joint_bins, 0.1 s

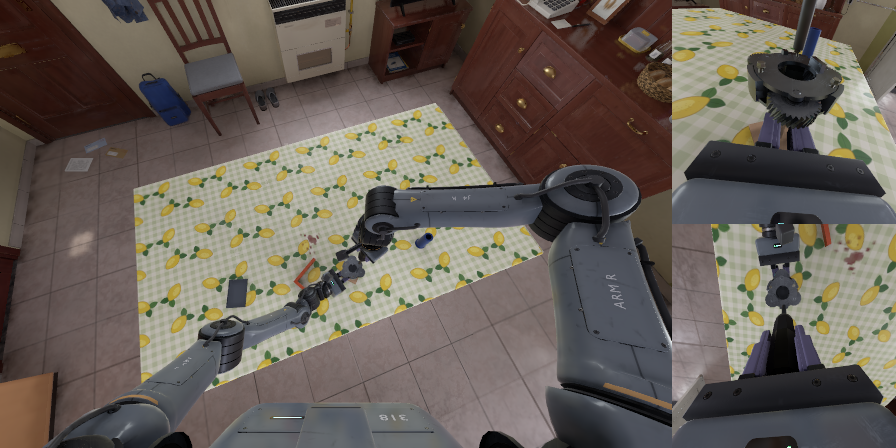R joints 86 23 -112 108 -68 -10 -136, 389 -92 290, 0 1 -100, 78 63 0, 31. L joints 18 9 -96 43 34 22 -134, 372 -66 51, 54 -79 -28, -82 -57 0, 15. Torso joints 717. Base. Head 0 69. Camera 216 0 984, 36 0 -93, 0 -100 0

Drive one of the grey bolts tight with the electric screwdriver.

129 129 129 130 127 129 129 1 128 128 128 128 128 128 128 1 128 128 128 128 128 128
